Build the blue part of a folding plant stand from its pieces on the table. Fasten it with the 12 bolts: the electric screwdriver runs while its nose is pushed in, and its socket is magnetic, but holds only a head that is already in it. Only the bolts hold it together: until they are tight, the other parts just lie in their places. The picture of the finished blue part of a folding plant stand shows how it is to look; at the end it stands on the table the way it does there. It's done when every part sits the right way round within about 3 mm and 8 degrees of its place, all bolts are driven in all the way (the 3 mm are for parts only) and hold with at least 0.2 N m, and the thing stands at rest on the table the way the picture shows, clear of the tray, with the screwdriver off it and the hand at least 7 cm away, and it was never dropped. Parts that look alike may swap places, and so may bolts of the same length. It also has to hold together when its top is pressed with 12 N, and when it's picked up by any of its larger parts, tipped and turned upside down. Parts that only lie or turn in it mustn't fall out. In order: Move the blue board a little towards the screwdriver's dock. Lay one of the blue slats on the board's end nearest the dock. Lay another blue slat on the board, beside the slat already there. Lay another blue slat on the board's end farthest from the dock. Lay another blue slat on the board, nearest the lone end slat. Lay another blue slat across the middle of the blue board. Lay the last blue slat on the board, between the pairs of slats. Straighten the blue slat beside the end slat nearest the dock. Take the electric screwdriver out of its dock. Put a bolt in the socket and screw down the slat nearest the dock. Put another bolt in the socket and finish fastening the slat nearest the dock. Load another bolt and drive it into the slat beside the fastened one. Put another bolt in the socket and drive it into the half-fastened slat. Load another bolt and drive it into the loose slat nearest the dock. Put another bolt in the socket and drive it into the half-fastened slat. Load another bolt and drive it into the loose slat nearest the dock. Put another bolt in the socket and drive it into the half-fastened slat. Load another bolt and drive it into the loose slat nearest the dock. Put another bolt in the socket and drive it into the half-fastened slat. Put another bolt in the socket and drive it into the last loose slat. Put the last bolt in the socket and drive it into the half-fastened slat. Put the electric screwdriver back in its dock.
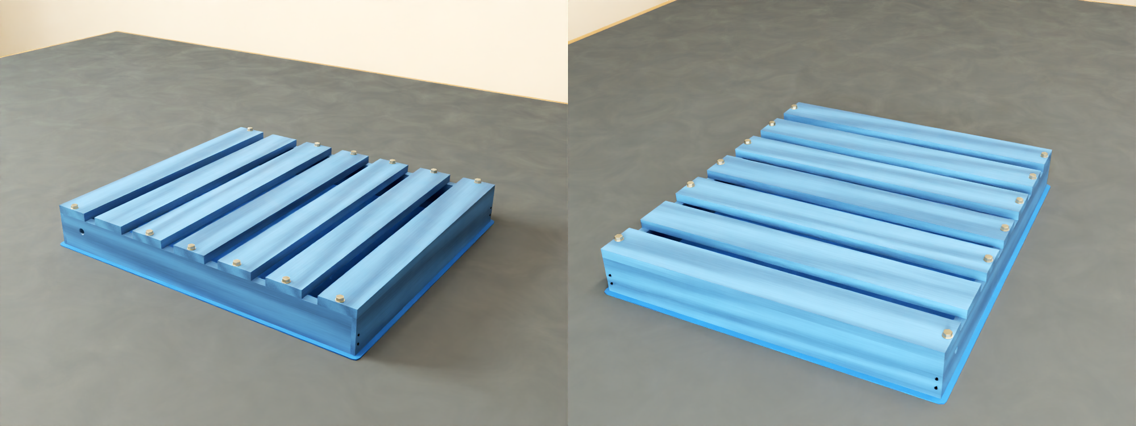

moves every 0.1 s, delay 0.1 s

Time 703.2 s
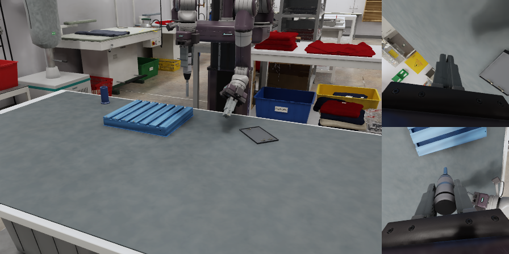C523 R495565563499600500547501588033e494461615 L533613552461557428585553496002e553512592

R503494500500489500500 L483491505479515492500
R509494499500485500500 L483492507479515492500
R517495497500482500500 L483492506478514492500
R525497495500481500500 L484492506478512492500
